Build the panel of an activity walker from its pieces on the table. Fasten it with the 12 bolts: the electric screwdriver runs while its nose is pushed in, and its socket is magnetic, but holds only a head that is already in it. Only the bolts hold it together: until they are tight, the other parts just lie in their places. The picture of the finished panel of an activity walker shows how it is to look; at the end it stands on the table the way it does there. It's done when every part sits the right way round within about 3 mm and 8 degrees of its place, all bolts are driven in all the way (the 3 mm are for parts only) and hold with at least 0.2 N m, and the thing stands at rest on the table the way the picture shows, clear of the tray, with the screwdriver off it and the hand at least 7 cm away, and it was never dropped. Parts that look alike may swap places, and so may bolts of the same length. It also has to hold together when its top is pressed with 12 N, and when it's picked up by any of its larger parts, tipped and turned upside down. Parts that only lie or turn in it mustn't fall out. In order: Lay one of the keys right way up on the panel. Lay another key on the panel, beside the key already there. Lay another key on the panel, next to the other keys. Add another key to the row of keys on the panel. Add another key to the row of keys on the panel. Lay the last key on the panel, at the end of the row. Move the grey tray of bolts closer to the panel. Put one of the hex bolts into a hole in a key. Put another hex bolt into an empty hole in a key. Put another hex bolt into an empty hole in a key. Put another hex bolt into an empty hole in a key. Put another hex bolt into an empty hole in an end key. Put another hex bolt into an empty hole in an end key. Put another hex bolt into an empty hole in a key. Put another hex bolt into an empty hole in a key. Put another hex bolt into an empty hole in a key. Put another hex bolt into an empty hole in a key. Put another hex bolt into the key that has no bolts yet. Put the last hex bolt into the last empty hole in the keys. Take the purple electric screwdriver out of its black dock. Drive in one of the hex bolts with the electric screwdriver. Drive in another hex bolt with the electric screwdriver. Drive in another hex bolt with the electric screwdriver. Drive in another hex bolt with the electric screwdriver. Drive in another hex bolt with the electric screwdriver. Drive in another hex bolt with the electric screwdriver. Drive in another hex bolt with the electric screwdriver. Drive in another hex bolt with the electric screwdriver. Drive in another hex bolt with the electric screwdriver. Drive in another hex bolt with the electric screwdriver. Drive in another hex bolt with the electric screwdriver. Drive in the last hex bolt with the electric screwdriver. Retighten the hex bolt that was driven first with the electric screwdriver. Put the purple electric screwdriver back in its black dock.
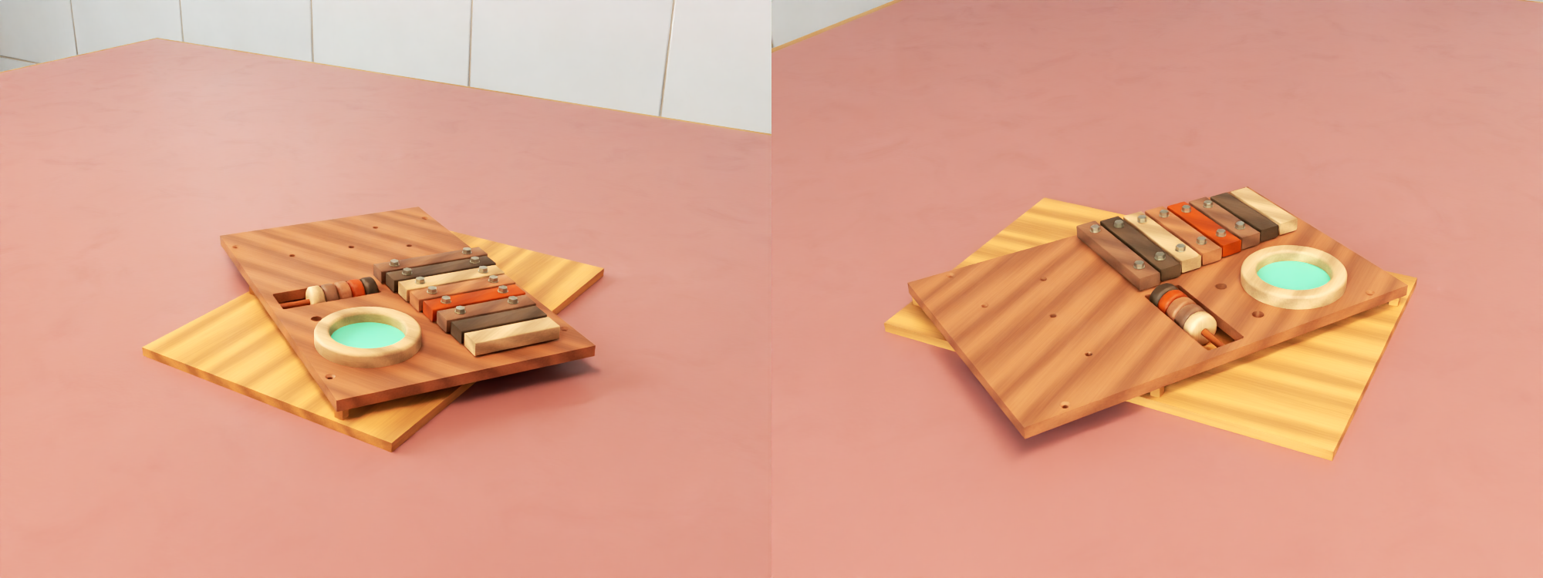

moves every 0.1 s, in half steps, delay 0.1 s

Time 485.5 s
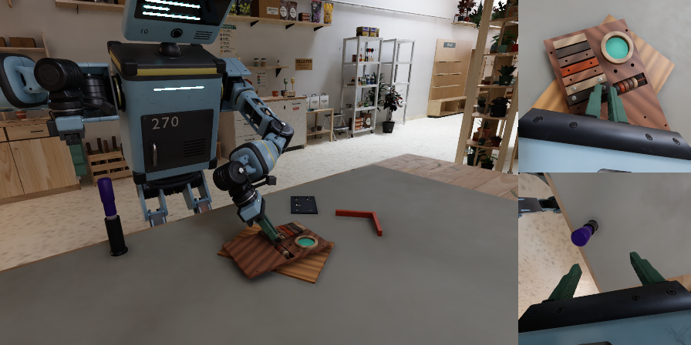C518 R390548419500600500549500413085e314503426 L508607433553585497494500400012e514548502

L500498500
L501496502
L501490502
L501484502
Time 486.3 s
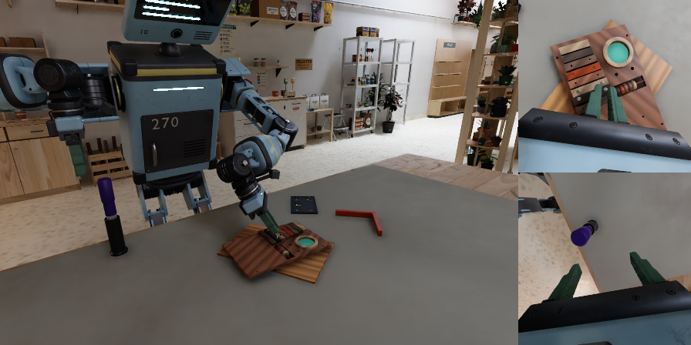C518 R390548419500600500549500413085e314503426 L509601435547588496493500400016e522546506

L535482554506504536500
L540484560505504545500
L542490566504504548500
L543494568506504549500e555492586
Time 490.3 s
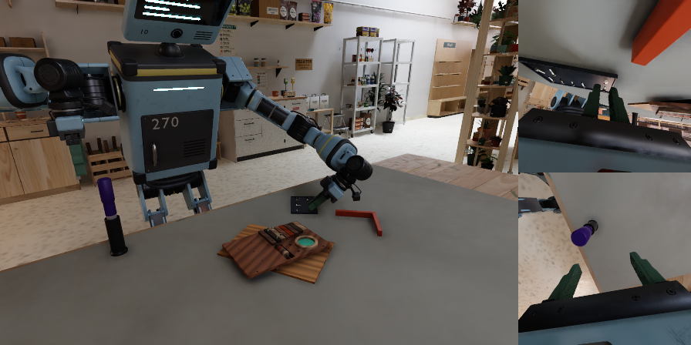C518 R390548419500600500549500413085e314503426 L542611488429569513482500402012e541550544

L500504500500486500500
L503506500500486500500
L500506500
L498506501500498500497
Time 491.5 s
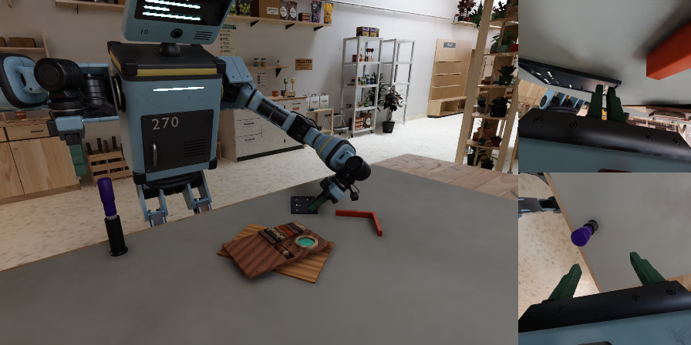C518 R390548419500600500549500413085e314503426 L542613489428569507491500400008e541551547

L500502500
hold
L500502500500500500492
hold
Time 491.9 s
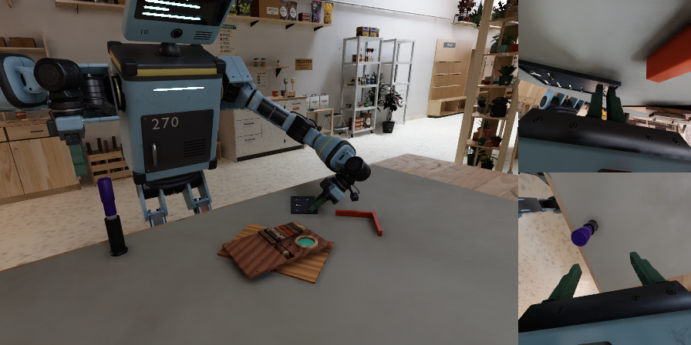C518 R390548419500600500549500413085e314503426 L542613489428569507491500400008e541551547

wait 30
L500500500
L500496500
L496486495499500496500
L490476490498500491500
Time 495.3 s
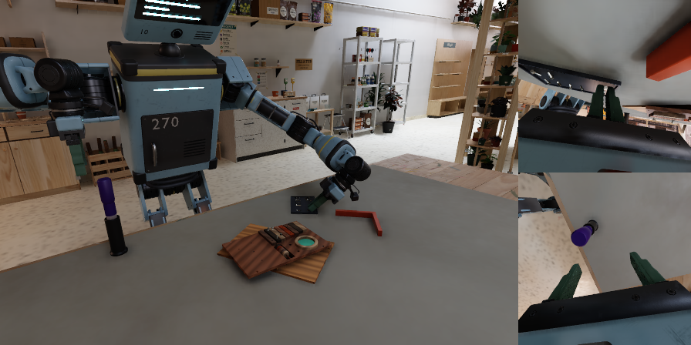C518 R390548419500600500549500413085e314503426 L542612489429570507491500400006e541551547

L481468482499500483500
L473462473499500476500e516478523
L461456460497500467500
L450454450495500458500
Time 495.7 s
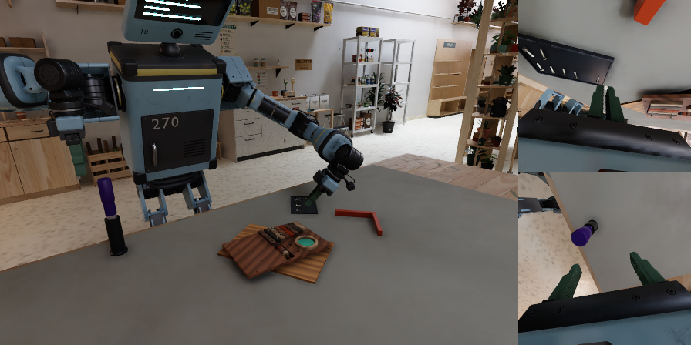C518 R390548419500600500549500413085e314503426 L536604483444582506491500400006e545547553

L447462445496500452500
L445470444494500451500
L444480442493500449500
L446488441495500448500
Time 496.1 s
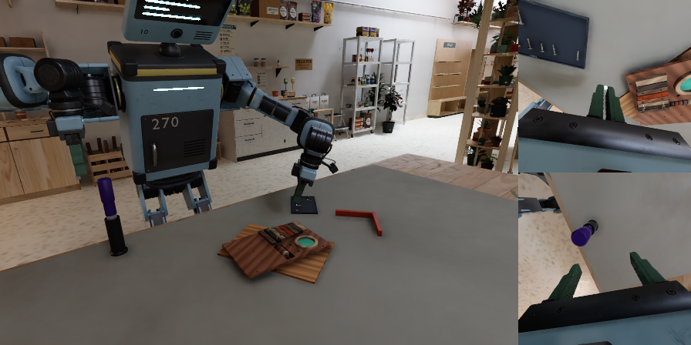C518 R390548419500600500549500413085e314503426 L525597472473596503491500400006e545545549

L444496442495500448500
L444500442495500448500
L444506442495500448500
L444508442495500448500
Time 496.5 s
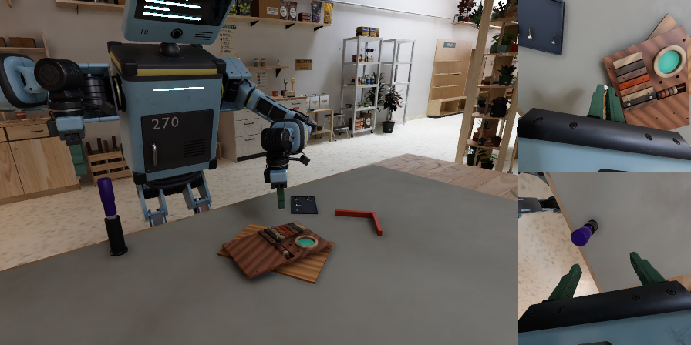C518 R390548419500600500549500413085e314503426 L512597457517598499491500400006e537548527

L447512445494500451500e436504406
L449516448494500454500
L458520457495500461500
L466520466496500470500
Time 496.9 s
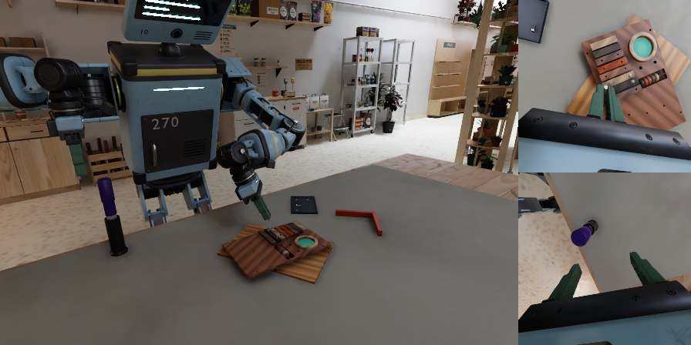C518 R390548419500600500549500413085e314503426 L502600447547588496491500400006e526548512

L479518476498500478500
L487516487499500488500
L495512494499502496500
L498510497
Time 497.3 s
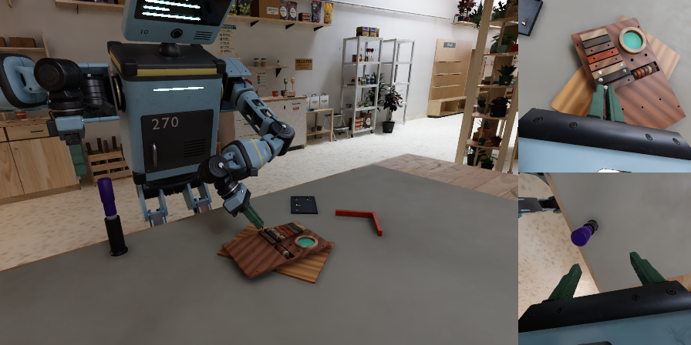C518 R390548419500600500549500413085e314503426 L498604442559580495491500400006e515550504

hold
hold
hold
hold
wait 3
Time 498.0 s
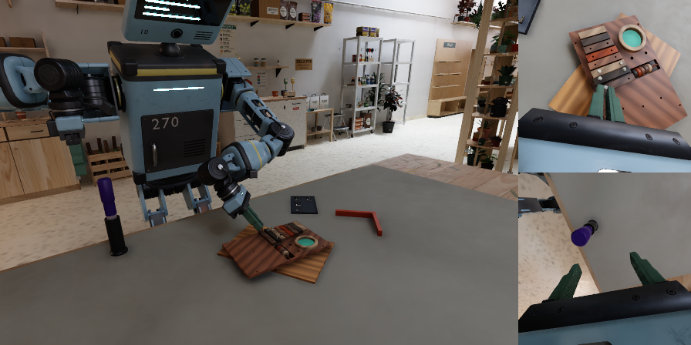C518 R390548419500600500549500413085e314503426 L498604442559580495491500400006e515551504

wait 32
L500502500
hold
L498504501
L498504501
L500504500
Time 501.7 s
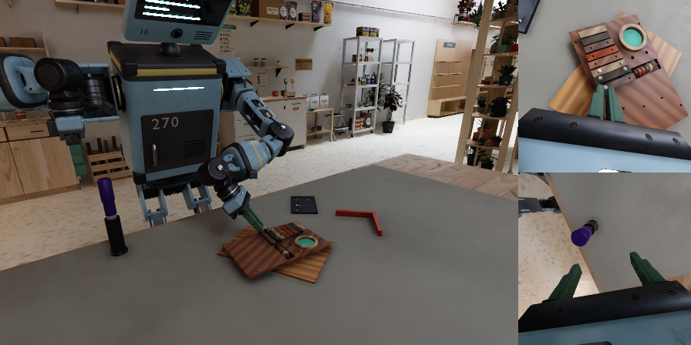C518 R390548419500600500549500413085e314503426 L497605442559580495491500400006e515551504

L500504500
L500506500
L500506500
L500504500
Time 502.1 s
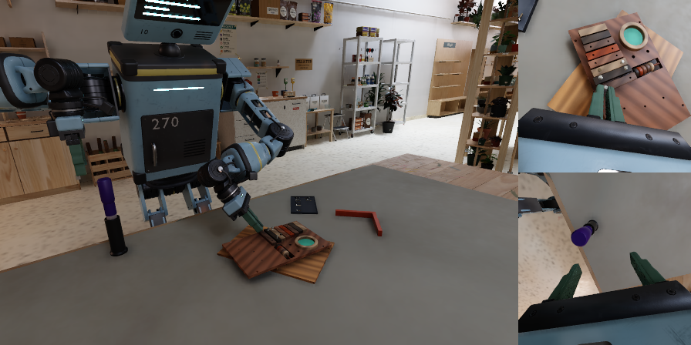C518 R390548419500600500549500413085e314503426 L497606442559580495491500400006e514551504

hold
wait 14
L500500500500500500514
L500500500500500500506
hold
